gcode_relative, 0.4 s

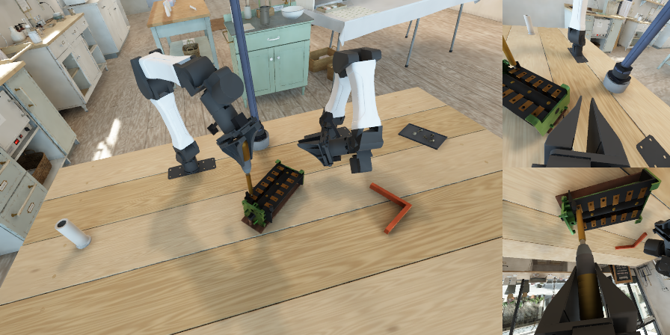R 335 -102 232, 50 37 -79, -60 80 0, 30. L 215 111 135, -45 -82 -36, -87 50 -4, 16. Camera 820 -148 682, -70 9 -70, 23 97 -11

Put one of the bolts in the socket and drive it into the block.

T1 G91 G1 X2.1 Y1.5 Z-7.1 A-0.7 B1.0 C0.0 S24.9
T2 G91 G1 X0.0 Y0.0 Z0.0 A0.0 B0.0 C0.0 S16.2
